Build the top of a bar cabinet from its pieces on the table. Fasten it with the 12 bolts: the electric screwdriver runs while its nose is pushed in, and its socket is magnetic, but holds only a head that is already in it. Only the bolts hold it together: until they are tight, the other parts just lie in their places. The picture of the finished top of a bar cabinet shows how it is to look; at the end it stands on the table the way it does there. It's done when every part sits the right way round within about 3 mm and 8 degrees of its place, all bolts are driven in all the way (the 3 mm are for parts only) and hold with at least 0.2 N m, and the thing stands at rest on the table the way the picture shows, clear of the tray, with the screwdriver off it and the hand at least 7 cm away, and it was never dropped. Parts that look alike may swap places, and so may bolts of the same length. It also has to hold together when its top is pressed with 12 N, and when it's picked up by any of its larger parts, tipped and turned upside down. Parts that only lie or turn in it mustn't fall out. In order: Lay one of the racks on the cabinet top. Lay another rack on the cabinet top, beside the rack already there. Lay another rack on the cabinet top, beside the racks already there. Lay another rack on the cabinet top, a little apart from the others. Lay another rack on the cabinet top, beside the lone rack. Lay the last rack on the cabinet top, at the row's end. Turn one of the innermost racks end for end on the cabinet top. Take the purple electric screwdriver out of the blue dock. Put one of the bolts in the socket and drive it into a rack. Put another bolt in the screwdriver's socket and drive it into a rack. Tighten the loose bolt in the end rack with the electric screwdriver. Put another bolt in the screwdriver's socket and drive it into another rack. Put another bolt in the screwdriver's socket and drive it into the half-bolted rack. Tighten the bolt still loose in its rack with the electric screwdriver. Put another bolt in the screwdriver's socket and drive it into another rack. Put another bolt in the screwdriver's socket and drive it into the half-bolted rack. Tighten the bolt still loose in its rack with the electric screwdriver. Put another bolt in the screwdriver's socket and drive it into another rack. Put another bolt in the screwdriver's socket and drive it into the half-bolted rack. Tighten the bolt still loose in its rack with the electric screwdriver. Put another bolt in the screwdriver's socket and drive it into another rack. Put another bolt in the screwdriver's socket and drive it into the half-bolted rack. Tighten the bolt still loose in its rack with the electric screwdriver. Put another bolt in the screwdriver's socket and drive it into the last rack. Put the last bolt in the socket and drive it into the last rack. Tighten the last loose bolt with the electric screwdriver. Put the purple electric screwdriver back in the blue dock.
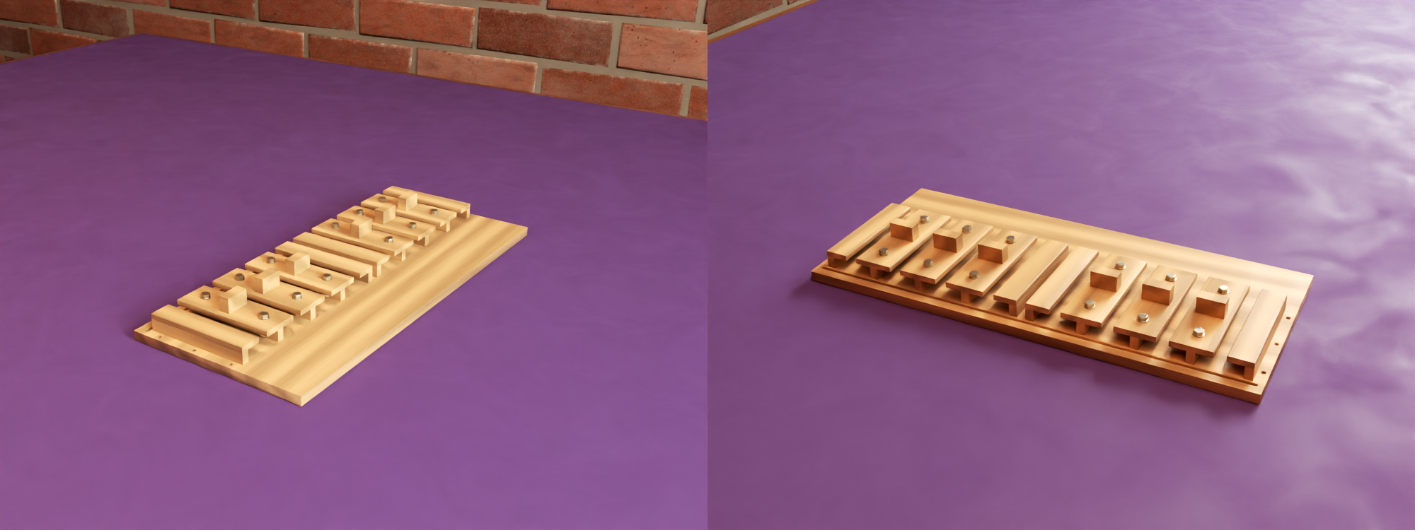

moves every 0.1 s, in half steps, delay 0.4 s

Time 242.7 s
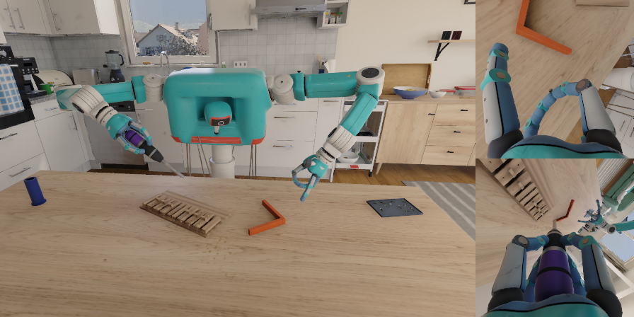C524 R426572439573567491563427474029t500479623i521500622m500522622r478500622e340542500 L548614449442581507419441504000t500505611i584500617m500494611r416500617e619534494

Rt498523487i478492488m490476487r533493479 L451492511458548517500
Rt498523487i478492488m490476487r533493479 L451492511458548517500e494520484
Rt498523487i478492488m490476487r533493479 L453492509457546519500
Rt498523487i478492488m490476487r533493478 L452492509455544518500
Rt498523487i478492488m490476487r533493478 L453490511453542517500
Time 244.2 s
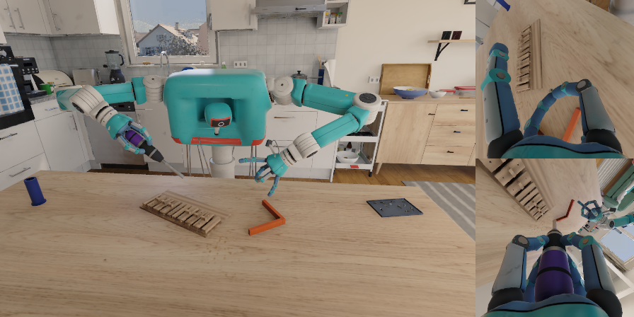C524 R426572439573567491563427474029t500479623i521500622m500522622r478500622e340543499 L513610455422562510512499599000t500505611i584500617m500494611r416500617e614554484

R503496503t498523487i478492488m490476487r533493479
R512496508t498523487i478492488m490476487r533493479
R525496516t498523487i478492488m490476487r533493479
R548498529t498523487i478492488m490476487r533493478
R570502539499500498500t498523487i478492488m490476487r533493478
R582504547t498523487i478492488m490476487r533493479
R585504550501500496500t498523487i478492488m490476487r533493479
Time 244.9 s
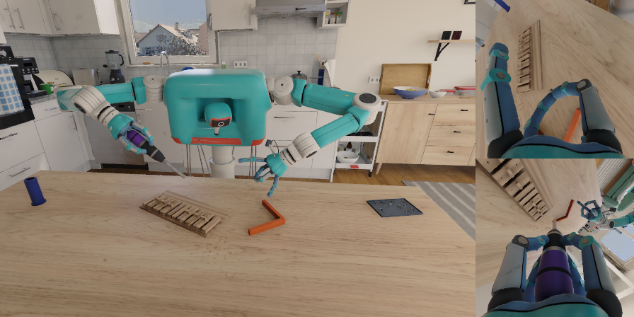C524 R427572440573567491563427474029t500479623i521500622m500522622r478500622e340543499 L512610455422562510512500599000t500505611i584500617m500494611r416500617e614554484

R588502549t498523487i478492488m490476487r533493479
R588500549501498498500t498523487i478492488m490476487r533493479
R581502545499498498500t498523487i478492488m490476487r533493479e541496454
R576504539t498523487i478492488m490476487r533493478
R568502524501500498500t498523487i478492488m490476487r533493478
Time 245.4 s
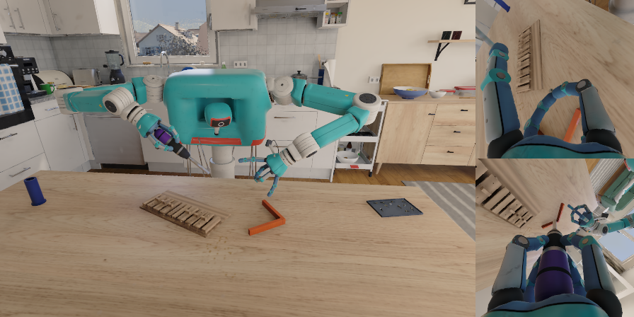C524 R447574451575566491562426473029t500479623i521500622m500522622r478500622e344544493 L513610455422562510512500599000t500505611i584500617m500494611r416500617e614554484

R563504514501500498500t498523487i478492488m490476487r533493479
R551504503t498523487i478492488m490476487r533493479
R544506498t498523487i478492488m490476487r533493478
R537506496t498523487i478492488m490476487r533493478
R530506496t498523487i478492488m490476487r533493478
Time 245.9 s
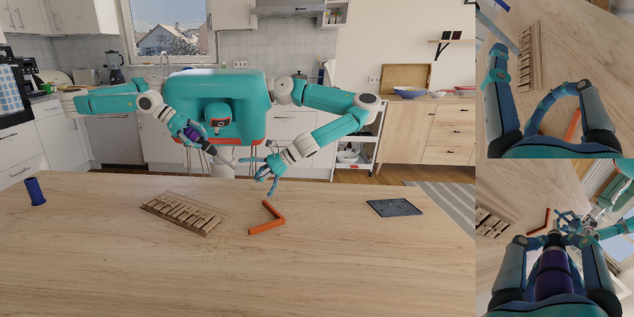C524 R468576460576565491561425474029t500479623i520500622m500522622r478500622e355544480 L513610455422562510512500599000t500505611i584500617m500494611r416500617e614554484

R519504499t498523487i478492488m490476487r533493479
R510500501t498523487i478492488m490476487r533493479
R504498501t498523487i478492488m490476487r533493478
Rt498523487i478492488m490476487r533493478
R501496502t498523487i478492488m490476487r533493478
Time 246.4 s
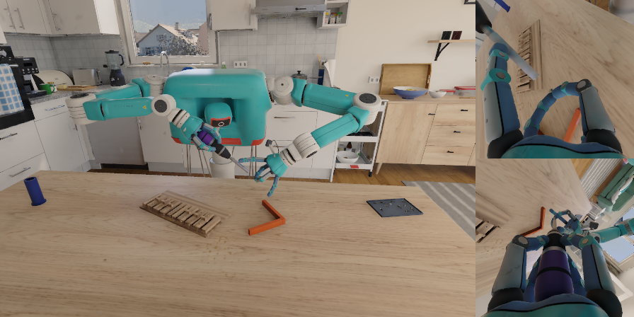C524 R478579459576565491561425474029t500479623i520500622m500522622r478500622e366547473 L513610455422562510512500599000t500505611i584500617m500494611r416500617e614554484

Rt498523487i478492488m490476487r533493478
Rt498523487i478492488m490476487r533493479
Rt498523487i478492488m490476487r533493479
Rt498523487i478492488m490476487r533493478
Rt498523487i478492488m490476487r533493478
Rt498523487i478492488m490476487r533493478
Rt498523487i478492488m490476487r533493479
Rt498523487i478492488m490476487r533493479
Rt498523487i478492488m490476487r533493478
Rt498523487i478492488m490476487r533493478
Rt498523487i478492488m490476487r533493478
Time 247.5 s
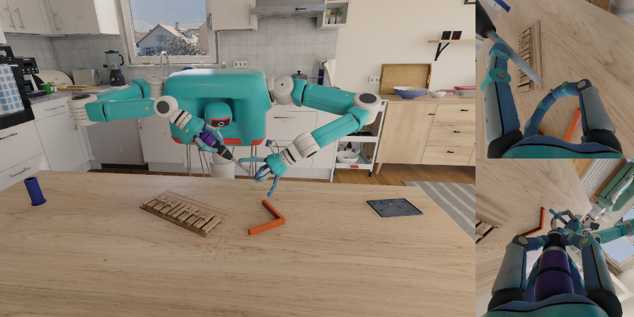C524 R480580459576565491561425474029t500479623i520500622m500522622r478500622e367548472 L513610455422562510512500599000t500505611i584500617m500494611r416500617e614554484

Rt498523487i478492488m490476487r533493479
Rt498523487i478492488m490476487r533493479
Rt498523487i478492488m490476487r533493478
R500496500t498523487i478492488m490476487r533493478
R502498501t498523487i478492488m490476487r533493478
R504500501t498523487i478492488m490476487r533493479
R508504502t498523487i478492488m490476487r533493479
R510506503t498523487i478492488m490476487r533493478
R510504501t498523487i478492488m490476487r533493478
R506502500t498523487i478492488m490476487r533493478
R504500501t498523487i478492488m490476487r533493479
R503500503498498499500t498523487i478492488m490476487r533493479
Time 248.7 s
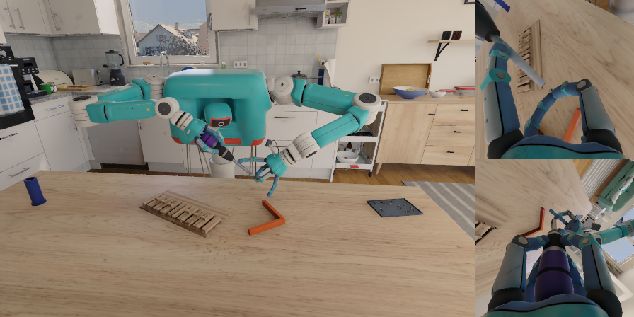C524 R481581459576565491561425474029t500479623i520500622m500522622r478500622e368549472 L513610455422562510512500599000t500505611i584500617m500494611r416500617e614554484

R503498503496496501500t498523487i478492488m490476487r533493478
R501496502491492502500t498523487i478492488m490476487r533493478
R501496502487488502500t498523487i478492488m490476487r533493478
R501496502485488502500t498523487i478492488m490476487r533493479
R502494501483488501500t498524487i478492488m490476487r533493479
